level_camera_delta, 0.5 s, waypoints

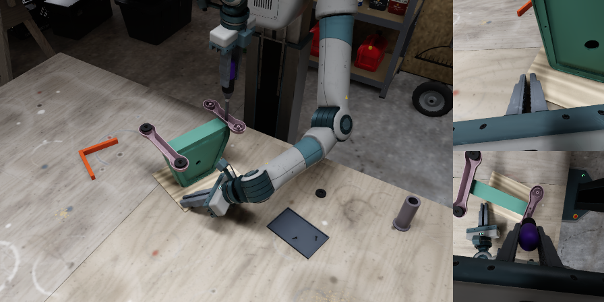R 11 633 926, -5 100 8, 60 -4 80, 33. L -114 954 765, -76 59 29, 37 2 93, 8. Base. Camera 976, 0 70 72, 100 0 0

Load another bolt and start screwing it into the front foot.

R500502497499500501490 L504533506499500492501
